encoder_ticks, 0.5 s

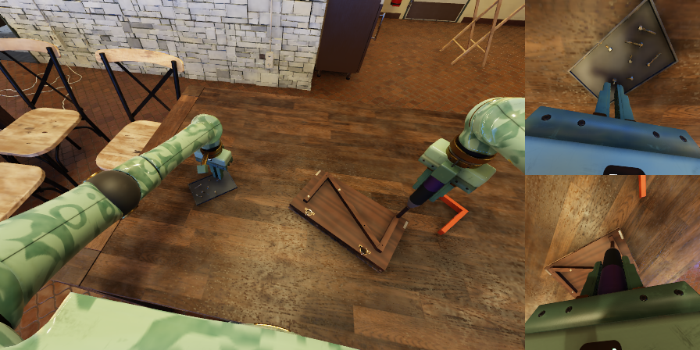R joints 55 51 -48 95 109 -124 -58, 484 -335 950, 0 0 -100, -71 -70 0, 33. L joints 53 18 -47 50 74 -98 37, 565 243 786, 0 0 -100, 22 98 0, 9. Torso joints 366. Base. Camera 129 13 1395, 60 10 -79, 16 -99 0
2674,2627,1501,3132,3292,639,1385,33,2654,2255,1512,2618,2885,934,2469,9,366,0,0,2048

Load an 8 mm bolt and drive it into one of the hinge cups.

2669,2624,1502,3128,3283,646,1379,22,2653,2246,1510,2589,2871,961,2446,10,366,0,0,2048
